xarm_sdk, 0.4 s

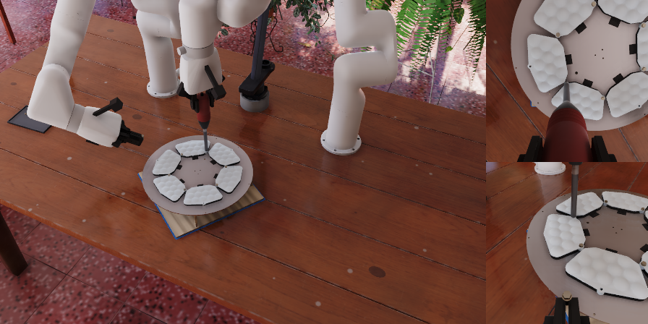R 433 -175 119, -44 75 -49, 86 50 0, 2. L 341 5 249, 0 -1 -100, 85 -52 0, 36. Camera 1195 552 1015, -64 -32 -70, -44 90 0
right.set_servo_cartesian([433.5, -174.9, 118.8, 179.8, -60.8, 120.4])
right.set_gripper_position(18)
left.set_servo_cartesian([341.1, 5.4, 249.5, 179.8, 0.2, 58.7])
left.set_gripper_position(348)

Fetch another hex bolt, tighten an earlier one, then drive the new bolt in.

right.set_servo_cartesian([433.5, -174.8, 118.8, 179.8, -60.8, 120.4])
right.set_gripper_position(0)
left.set_servo_cartesian([340.1, 5.8, 243.1, 179.7, 0.1, 58.7])
left.set_gripper_position(0)
